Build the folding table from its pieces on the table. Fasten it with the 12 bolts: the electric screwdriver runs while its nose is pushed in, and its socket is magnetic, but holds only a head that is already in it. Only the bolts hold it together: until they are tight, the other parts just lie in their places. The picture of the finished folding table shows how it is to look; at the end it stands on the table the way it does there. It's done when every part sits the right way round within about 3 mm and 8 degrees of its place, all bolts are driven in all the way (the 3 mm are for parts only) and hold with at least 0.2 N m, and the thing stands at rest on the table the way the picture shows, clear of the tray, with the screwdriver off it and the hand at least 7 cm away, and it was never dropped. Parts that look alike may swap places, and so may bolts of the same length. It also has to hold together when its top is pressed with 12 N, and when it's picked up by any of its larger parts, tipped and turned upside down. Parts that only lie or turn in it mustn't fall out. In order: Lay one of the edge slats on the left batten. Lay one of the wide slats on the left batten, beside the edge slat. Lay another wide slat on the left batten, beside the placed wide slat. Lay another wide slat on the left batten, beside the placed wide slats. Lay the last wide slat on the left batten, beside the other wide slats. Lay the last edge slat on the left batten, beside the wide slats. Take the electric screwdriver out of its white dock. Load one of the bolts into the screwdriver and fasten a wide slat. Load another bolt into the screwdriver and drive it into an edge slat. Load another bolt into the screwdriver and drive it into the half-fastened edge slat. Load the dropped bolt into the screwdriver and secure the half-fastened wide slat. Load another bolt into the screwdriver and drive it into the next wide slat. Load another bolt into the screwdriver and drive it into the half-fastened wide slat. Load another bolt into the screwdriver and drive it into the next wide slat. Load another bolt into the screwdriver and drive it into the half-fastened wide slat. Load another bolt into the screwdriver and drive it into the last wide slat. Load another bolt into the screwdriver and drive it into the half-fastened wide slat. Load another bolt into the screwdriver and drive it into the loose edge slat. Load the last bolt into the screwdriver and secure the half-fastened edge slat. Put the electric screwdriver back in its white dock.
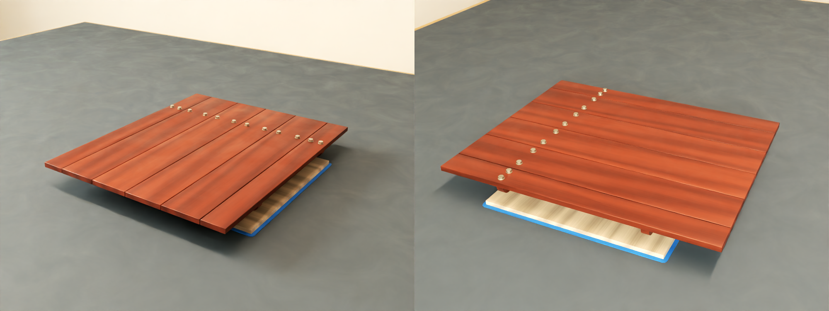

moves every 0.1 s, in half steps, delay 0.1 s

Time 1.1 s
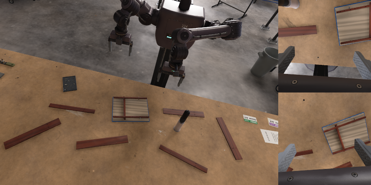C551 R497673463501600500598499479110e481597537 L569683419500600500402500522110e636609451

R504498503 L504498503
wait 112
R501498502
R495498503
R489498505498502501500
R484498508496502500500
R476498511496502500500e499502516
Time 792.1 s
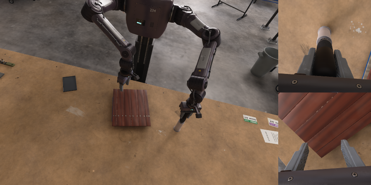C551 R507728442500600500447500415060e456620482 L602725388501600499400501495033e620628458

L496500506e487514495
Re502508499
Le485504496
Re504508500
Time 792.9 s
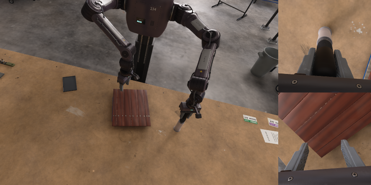C551 R507728442500600500447500415060e456621482 L602725388501600499400501495033e620630458

Le485500496
Re504508500
Le485502496
Re503508501
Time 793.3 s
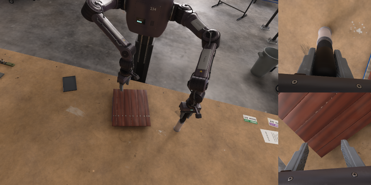C551 R507728443500600500447500415060e456621482 L602725388501600499400501495033e620630458

Le487502495
Re504508500
Le485502496
Re503508501
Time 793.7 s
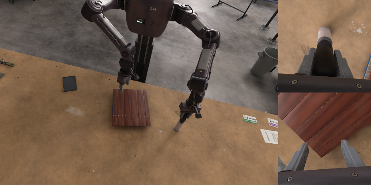C551 R507728443500600500447500415060e456621482 L602725388501600499400501495033e620630458

Le485502496
Re504508500
Le487502495
Re503508501
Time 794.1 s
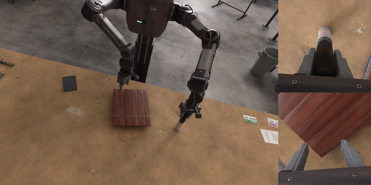C551 R507728442500600500447500415060e456621482 L602725388501600499400501495033e620630458

Le485500496
Re504508500
Le485502496
Re503508501
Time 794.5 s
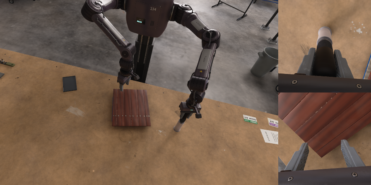C551 R507728442500600500447500415060e456621482 L602725388501600499400501495033e620630458

Le487502495
L496502506501500502529
hold
hold
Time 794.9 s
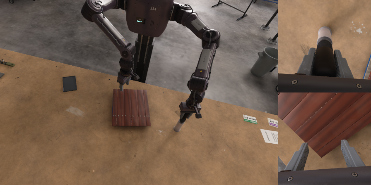C551 R507728443500600500447500415060e457620482 L602725388501600499400501495033e620629457

hold
hold
hold
hold
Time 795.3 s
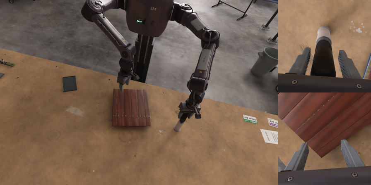C551 R507728442500600500447500415060e456620482 L602726388501600500400501495062e619630457

hold
hold
L497488504
L497476504
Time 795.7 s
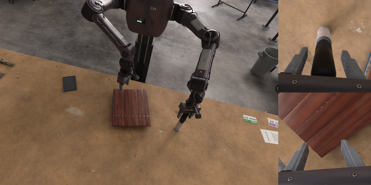C551 R507728442500600500447500415060e456620482 L602726389500600500400500495062e620629457

L500454504
L501434506
L502422504
L502418504
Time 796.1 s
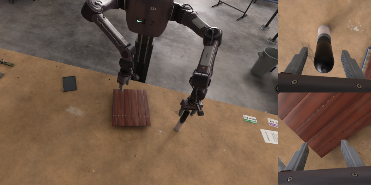C551 R507728442500600500447500415060e456620482 L602714389500600500400500495062e622623459

L500434504e486468498
L498458505
L498480505
hold
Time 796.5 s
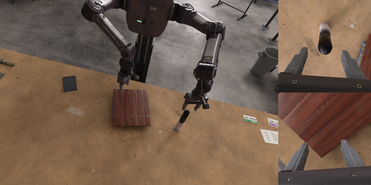C551 R507728442500600500447500415060e457620482 L602702389500600500400500495062e622618460

L499498503
hold
hold
hold
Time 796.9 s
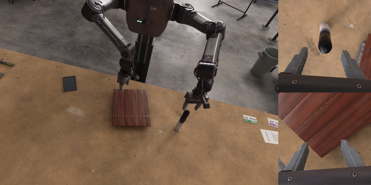C551 R507728442500600500447500415060e457620482 L602702388500600500400500495062e622618460

hold
hold
hold
hold
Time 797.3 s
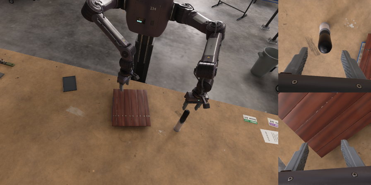C551 R507728442500600500447500415060e457620482 L602702388500600500400500495062e622618460

hold
hold
hold
hold
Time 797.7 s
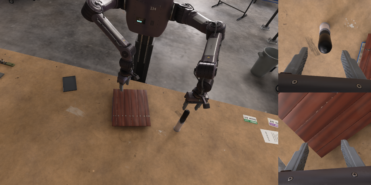C551 R507728442500600500447500415060e457620482 L602702388500600500400500495062e622618460

done
